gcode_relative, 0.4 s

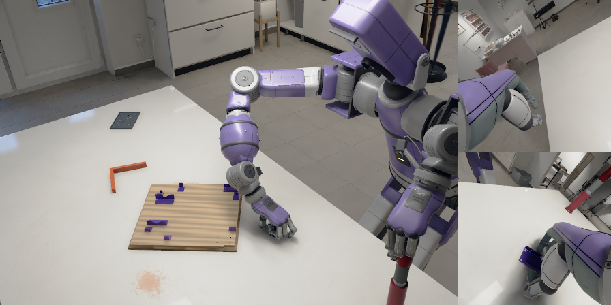R 417 -110 -4, 0 2 -100, -38 92 2, 25, tips 16 19 106, 17 75 107, 7 44 74, -10 40 66. L 471 331 319, 0 0 -100, -97 -25 0, 5, tips 15 -32 124, 15 -62 125, 7 -44 74, -10 -41 66. Base. Camera 1066 720 983, -43 -72 -55, -84 55 -6

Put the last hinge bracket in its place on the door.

T1 G91 G1 X0.2 Y0.1 Z1.6 A0.0 B0.0 C0.0 S18.2
T1 M100 (thumb) 1.4 4.3 -0.3
T1 M100 (index) 0.5 -6.1 0.0
